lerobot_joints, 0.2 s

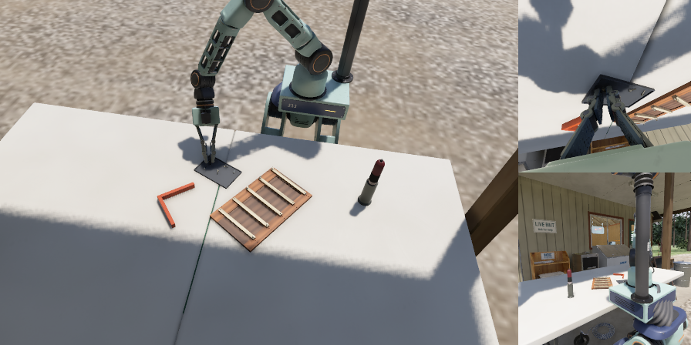R joints 54 38 -12 120 73 46 36, 362 -325 26, 56 18 -81, -29 96 1, 9. Torso joints 279. Base. Camera 1290 -49 1035, -66 -6 -75, -15 99 5
{"j1.pos": 54.2, "j2.pos": 37.7, "j3.pos": -12.4, "j4.pos": 119.9, "j5.pos": 73.0, "j6.pos": 45.7, "j7.pos": 35.7, "grip.pos": 6, "t1.pos": 278.8, "forward.pos": 0.0, "left.pos": 0.0, "turn_left.pos": 0.0}

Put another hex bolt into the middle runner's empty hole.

{"j1.pos": 54.3, "j2.pos": 37.8, "j3.pos": -12.4, "j4.pos": 119.9, "j5.pos": 73.1, "j6.pos": 45.6, "j7.pos": 35.5, "grip.pos": 4, "t1.pos": 278.7, "forward.pos": 0.0, "left.pos": -0.1, "turn_left.pos": 0.0}
